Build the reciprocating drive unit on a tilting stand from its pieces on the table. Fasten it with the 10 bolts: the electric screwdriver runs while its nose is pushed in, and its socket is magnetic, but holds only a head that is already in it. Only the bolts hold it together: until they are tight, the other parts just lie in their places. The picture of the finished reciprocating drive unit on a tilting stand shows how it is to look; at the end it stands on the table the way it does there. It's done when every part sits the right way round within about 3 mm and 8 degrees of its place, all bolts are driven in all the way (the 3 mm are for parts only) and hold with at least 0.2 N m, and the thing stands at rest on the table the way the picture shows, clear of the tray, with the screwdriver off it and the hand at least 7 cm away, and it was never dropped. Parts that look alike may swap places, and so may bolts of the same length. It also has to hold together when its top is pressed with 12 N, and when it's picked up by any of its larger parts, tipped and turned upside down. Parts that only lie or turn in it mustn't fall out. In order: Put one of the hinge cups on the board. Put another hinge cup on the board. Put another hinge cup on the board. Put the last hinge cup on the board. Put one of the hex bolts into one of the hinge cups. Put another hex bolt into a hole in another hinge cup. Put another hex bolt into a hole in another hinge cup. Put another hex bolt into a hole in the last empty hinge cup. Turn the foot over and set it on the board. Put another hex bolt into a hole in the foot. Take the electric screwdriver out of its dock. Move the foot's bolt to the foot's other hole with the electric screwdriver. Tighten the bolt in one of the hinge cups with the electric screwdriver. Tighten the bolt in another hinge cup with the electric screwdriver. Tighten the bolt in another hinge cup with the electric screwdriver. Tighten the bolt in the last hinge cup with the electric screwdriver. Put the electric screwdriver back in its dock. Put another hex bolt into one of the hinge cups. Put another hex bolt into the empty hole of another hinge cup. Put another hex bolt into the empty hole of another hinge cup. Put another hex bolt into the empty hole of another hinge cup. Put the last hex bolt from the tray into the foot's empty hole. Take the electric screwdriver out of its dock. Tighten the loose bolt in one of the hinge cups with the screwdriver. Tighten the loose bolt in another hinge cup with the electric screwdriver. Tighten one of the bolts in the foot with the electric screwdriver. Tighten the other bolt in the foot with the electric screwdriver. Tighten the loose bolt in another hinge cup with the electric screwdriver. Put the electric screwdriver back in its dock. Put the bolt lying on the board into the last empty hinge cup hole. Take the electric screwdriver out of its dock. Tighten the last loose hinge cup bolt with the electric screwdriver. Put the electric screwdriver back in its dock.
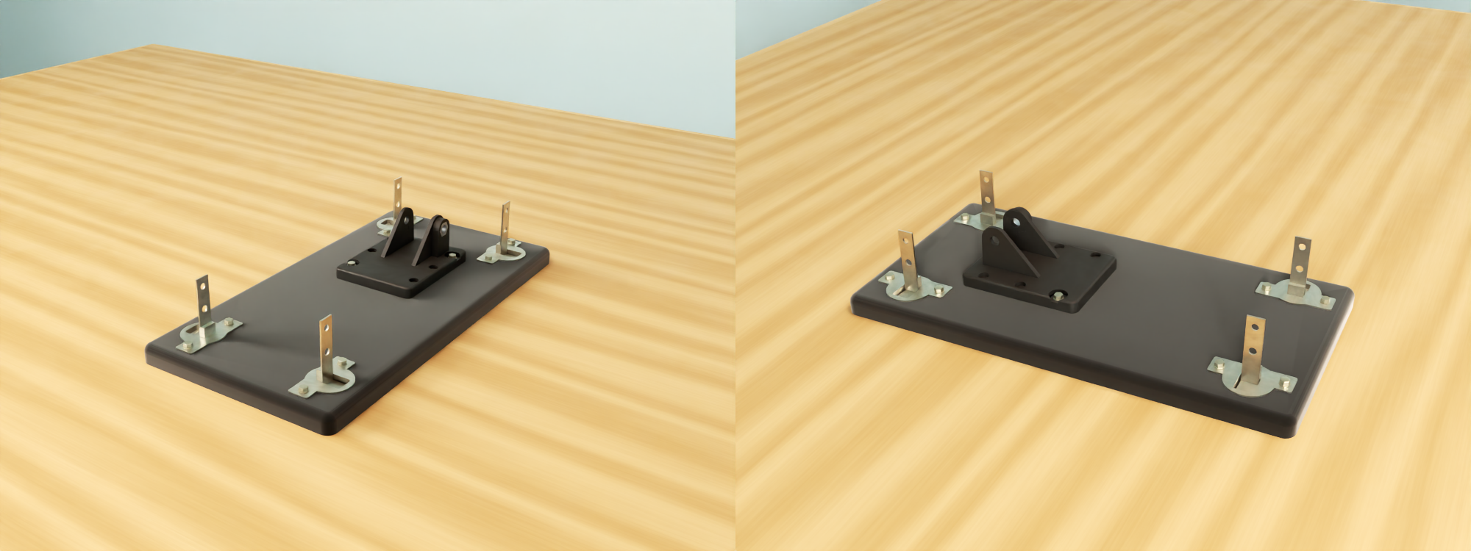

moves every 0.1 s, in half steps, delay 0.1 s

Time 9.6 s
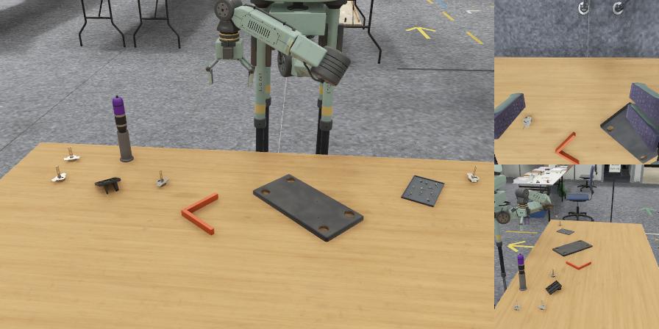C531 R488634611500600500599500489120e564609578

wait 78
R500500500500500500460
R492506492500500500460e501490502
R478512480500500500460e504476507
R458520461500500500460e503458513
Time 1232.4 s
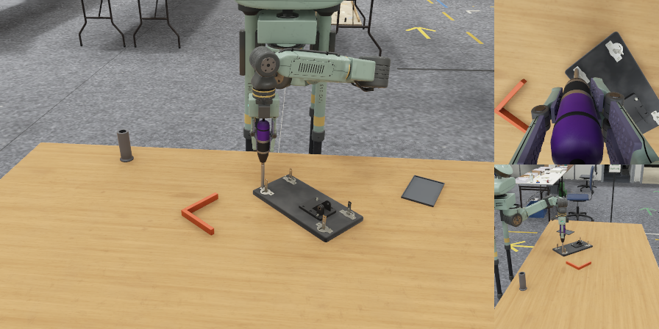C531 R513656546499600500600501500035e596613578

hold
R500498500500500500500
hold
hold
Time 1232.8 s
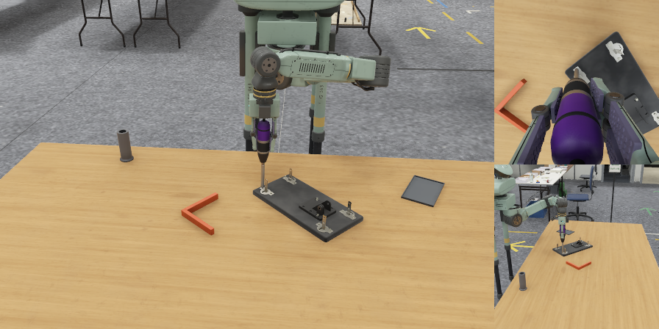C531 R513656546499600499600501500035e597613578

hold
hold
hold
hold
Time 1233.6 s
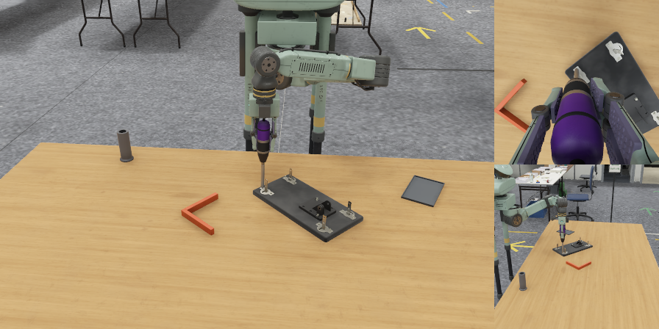C531 R513656546499600499600501500035e596613578

hold
hold
hold
hold
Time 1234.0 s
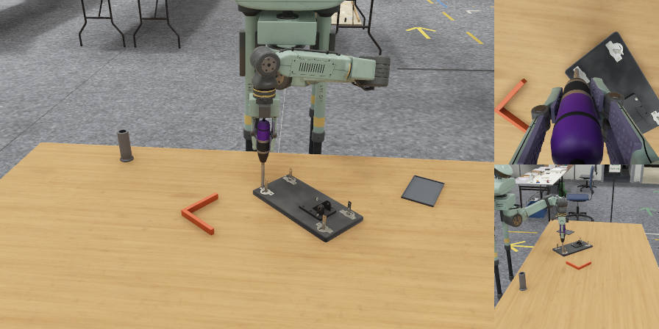C531 R513656546499600499600501500035e596613578

hold
hold
hold
hold
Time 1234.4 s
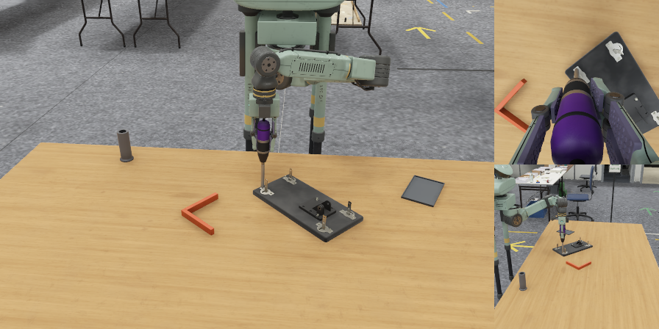C531 R513656546499600499600501500035e596613578

hold
hold
hold
hold
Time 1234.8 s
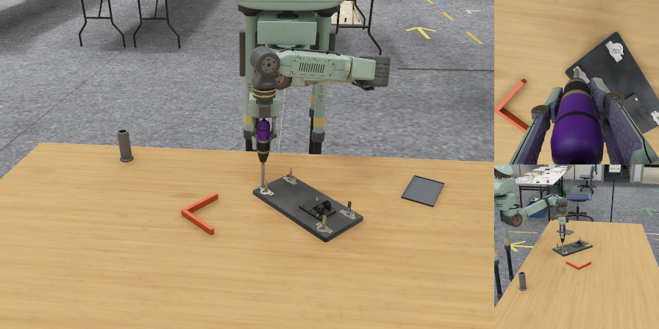C531 R513656546499600499600501500035e596613578

hold
hold
hold
hold
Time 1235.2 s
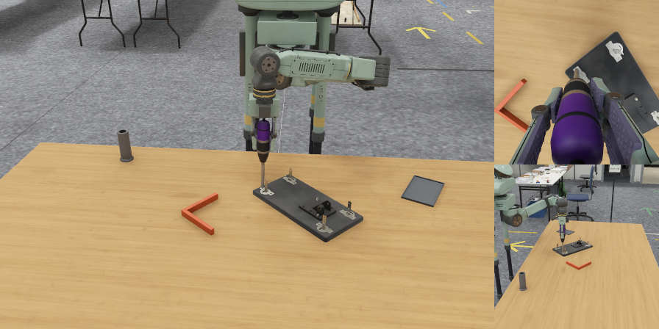C531 R513656546499600499600501500035e596613578

hold
hold
hold
hold
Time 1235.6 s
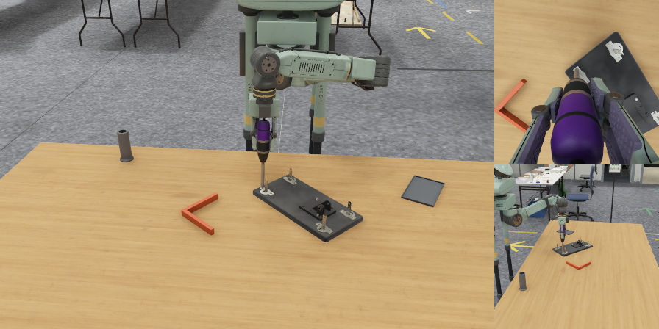C531 R513656546499600499600501500035e596613578

hold
hold
hold
R500504500502500499500
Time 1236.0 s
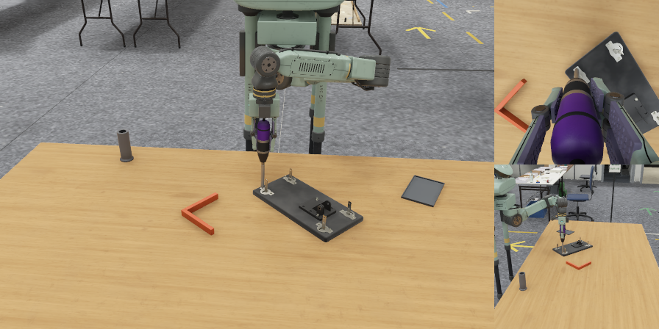C531 R513656546499600499600501500035e596613578

hold
hold
hold
hold
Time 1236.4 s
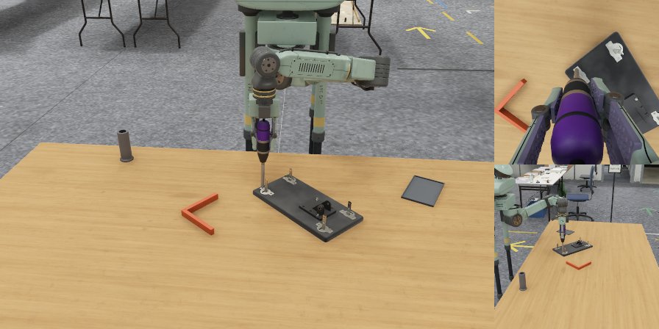C531 R513656546499600500600501500035e596613578

hold
hold
hold
hold
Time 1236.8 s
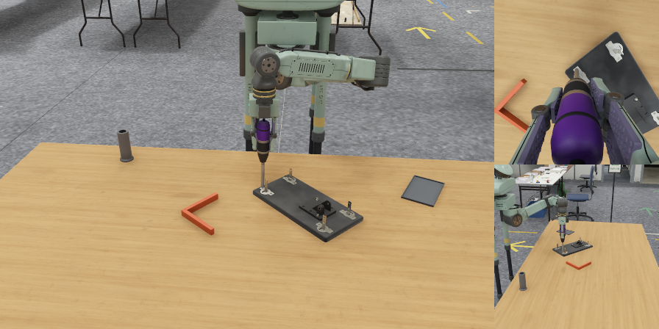C531 R513656546499600500600501500035e596613578

hold
hold
hold
hold
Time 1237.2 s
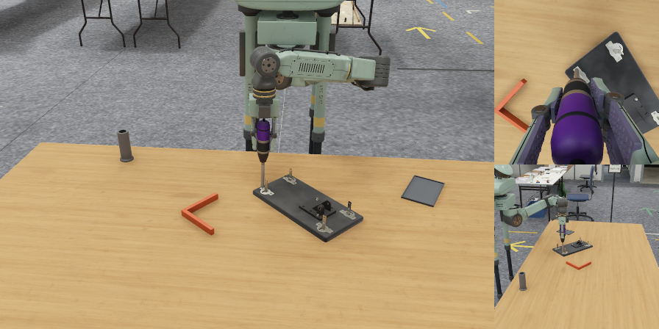C531 R513656546499600500600501500035e596613578

hold
hold
hold
hold
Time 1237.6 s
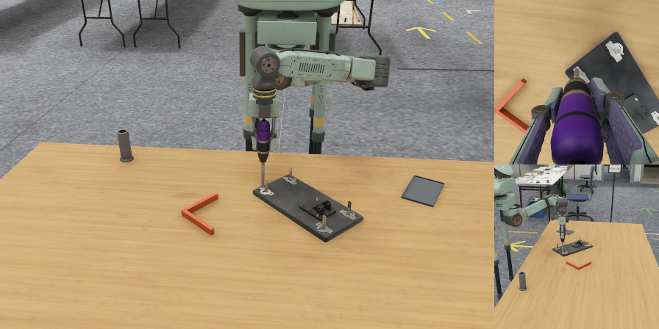C531 R513656546499600500600501500035e596613578

R500506502
hold
R500508502
hold
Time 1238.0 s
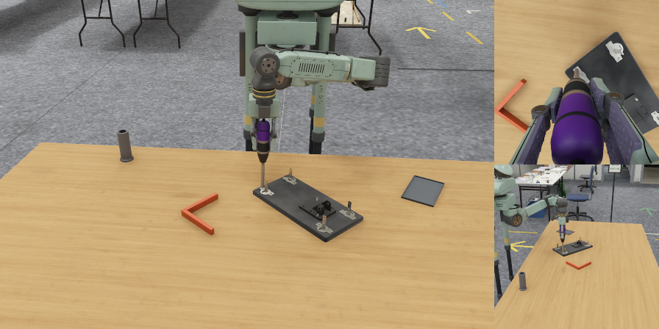C531 R513656546499600500600501500035e596613578

hold
hold
R500506500
hold
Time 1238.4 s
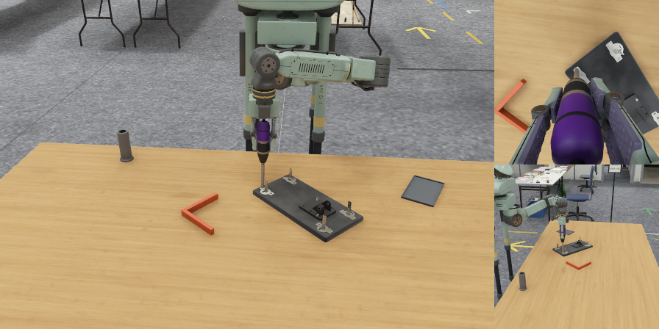C531 R513657546499600500600501500035e596613578

hold
hold
hold
R500506500
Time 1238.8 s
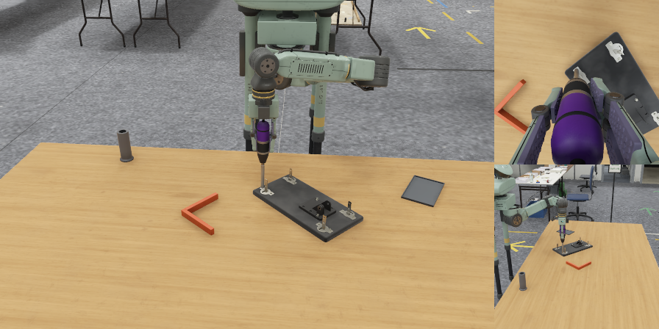C531 R513657546499600500600501500035e596613578

hold
hold
hold
R498506500
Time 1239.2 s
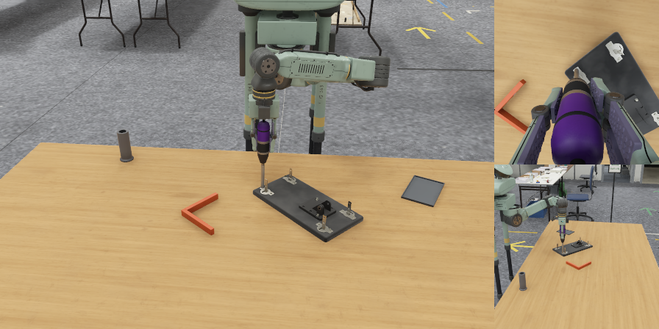C531 R513657546499600500600501500035e596613578

hold
hold
R500506500
hold
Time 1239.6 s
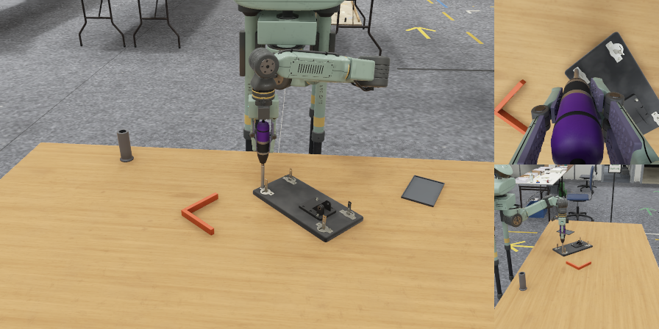C531 R513657546500600500600500500035e596613578

R500506502
R500506502
R501506502
R501506502
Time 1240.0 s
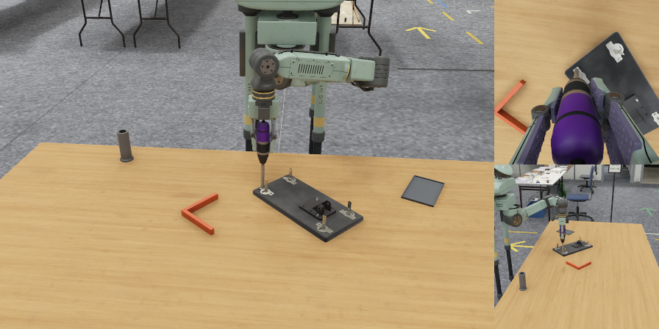C531 R513657546499600500600501500035e596614578

R500506500
hold
hold
R500506502
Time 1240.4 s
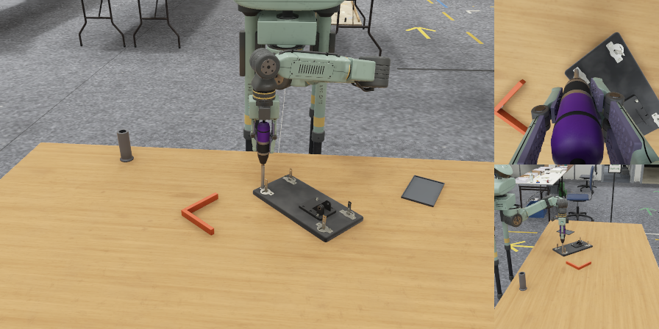C531 R513657546499600500600501501035e596614578

hold
hold
hold
hold
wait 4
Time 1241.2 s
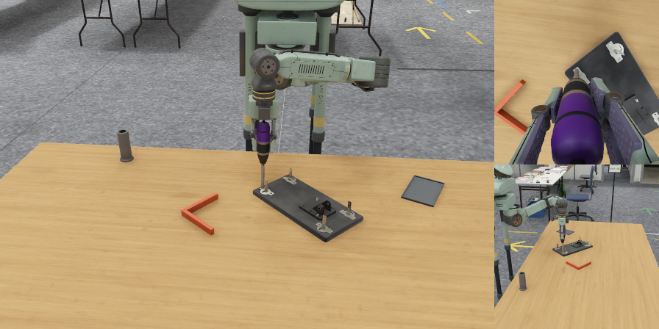C531 R513657546499600500600501500035e596614578

hold
hold
hold
hold
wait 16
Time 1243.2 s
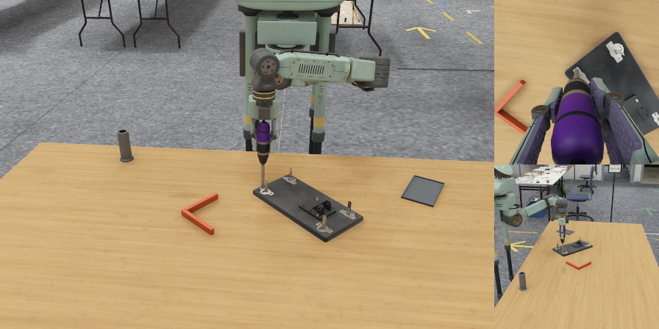C531 R513657546499600500600501500035e596614578

hold
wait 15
R503500505500500502500
R508498508496500507500
R522498520488500516500
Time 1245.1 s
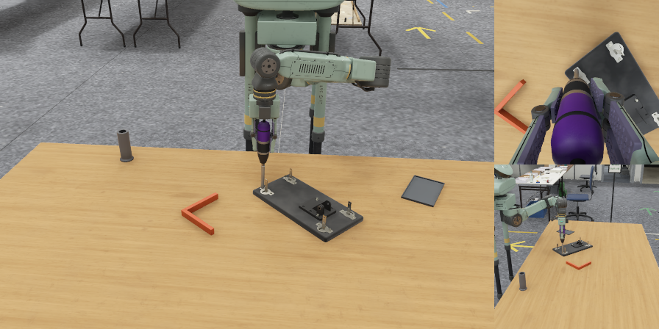C531 R514657547496600497600504500035e598614580

R533502527482502524500
R540508530478502530500
R540512528478500530500
R538516528478500530500
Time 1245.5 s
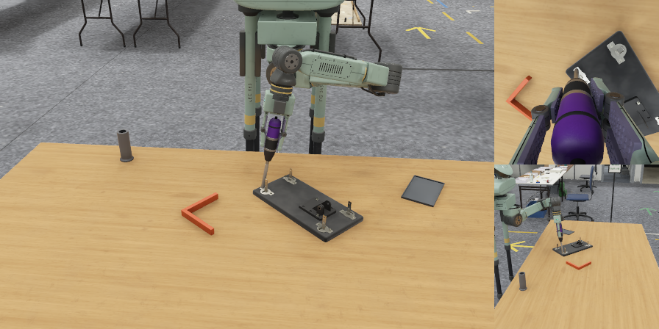C531 R522658553478596482597522498035e614628597

R536518528479500528500e551592611
R530514522482500522500
R518508513490500514500
R507498506497500505500
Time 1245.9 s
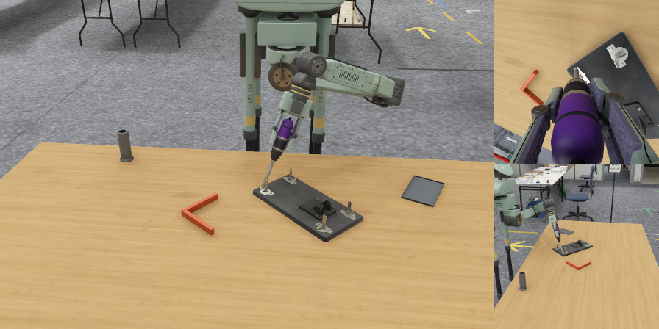C531 R528661557462588471592538494035e622645616

R501492502
hold
hold
R500498500
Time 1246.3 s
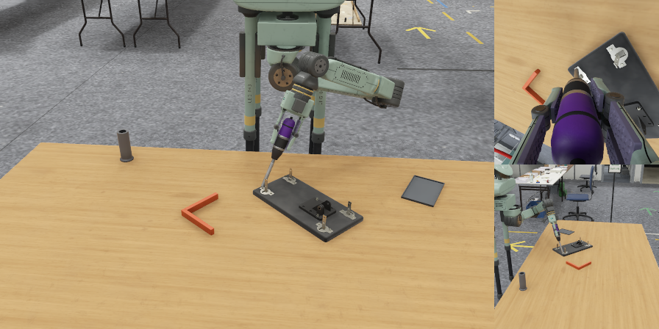C531 R528660557462588471592538494035e622645616

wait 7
R500496500
R502490500
R504482501
R504476501503500495500
R503474503507500489500
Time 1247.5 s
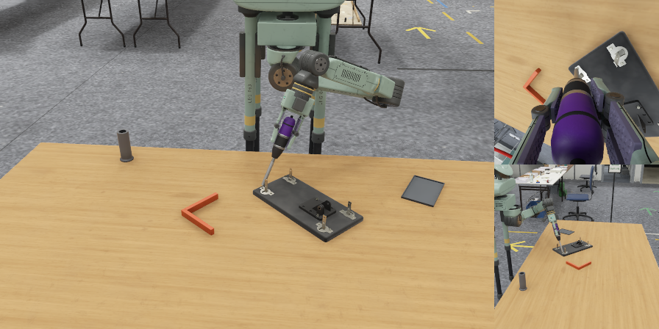C531 R528658557462588471592538494035e622642615

R505476503514500483500
R509480506520500476500
R511482505524500471500
R511484505522500470500
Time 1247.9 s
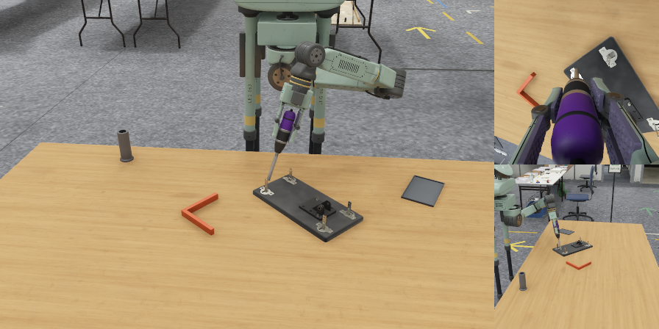C531 R530654558475595481597525497035e619628606

R509484504522500470500e468418455
R509484504521500472500e467412467
R507488504518500478500e470418480
R505494503512500484500e477442492
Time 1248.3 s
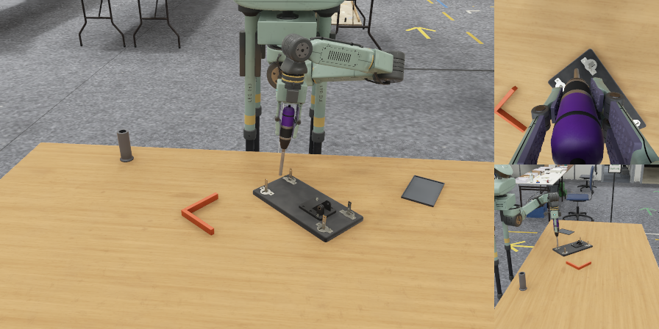C531 R532651559497600498600503500035e612611599

R502498500
R500500500
R500500500500500500500
hold
